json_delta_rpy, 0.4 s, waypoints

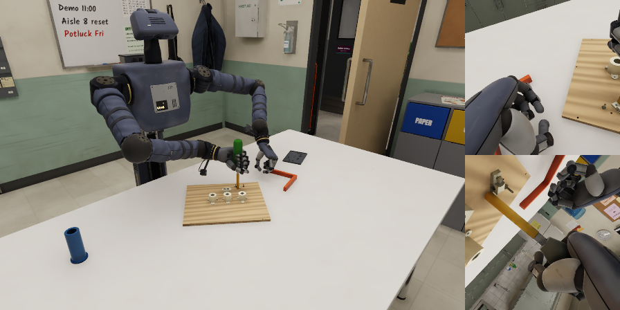R 516 96 130, 99 -13 -8, 11 98 -15, 0, tips 36 62 103, 20 34 72, 5 33 72, -9 28 68, -21 27 68. L 465 243 40, 1 -42 -91, -100 0 -1, 3, tips 18 -33 107, 18 -60 108, 6 -43 75, -10 -41 66, -22 -39 59. Camera 1186 -616 624, -66 63 -41, 69 73 0

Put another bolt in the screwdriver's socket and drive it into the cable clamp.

{"right": {"position": {"x": 1.2, "y": 7.1, "z": 0.0}, "rotation": {"roll": -0.2, "pitch": -0.1, "yaw": 0.1}, "thumb": {"thumb_x": -1.8, "thumb_y": 3.0, "thumb_z": -0.8}, "index": {"index_x": 1.7, "index_y": 9.1, "index_z": -16.9}, "middle": {"middle_x": -0.3, "middle_y": 12.1, "middle_z": -17.8}, "ring": {"ring_x": -1.9, "ring_y": 16.0, "ring_z": -13.0}, "little": {"little_x": -0.3, "little_y": 11.0, "little_z": -22.9}}, "left": {"position": {"x": -0.8, "y": -0.2, "z": 0.5}, "thumb": {"thumb_x": 0.0, "thumb_y": -0.1, "thumb_z": 0.0}, "index": {"index_x": -0.3, "index_y": 0.2, "index_z": 0.1}, "middle": {"middle_x": 0.0, "middle_y": 0.1, "middle_z": 0.0}, "ring": {"ring_x": 0.0, "ring_y": 0.1, "ring_z": 0.0}, "little": {"little_x": 0.3, "little_y": 0.0, "little_z": -0.1}}}
